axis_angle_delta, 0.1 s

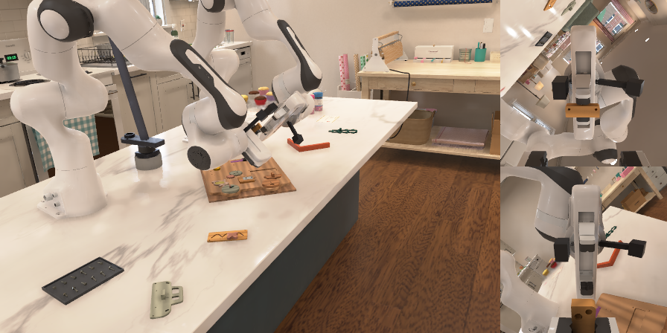R 498 -39 200, -1 100 -1, 70 0 -71, 15. L 502 53 197, 0 -100 -1, 71 -1 71, 54. Camera 1167 -1151 567, -50 80 -35, 86 51 -6

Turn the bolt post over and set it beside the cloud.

right position: 0.2 1.2 0.0; rotation: 0.79 0.10 -0.60 0.6; gripper: 0.8
left position: 0.0 0.0 0.0
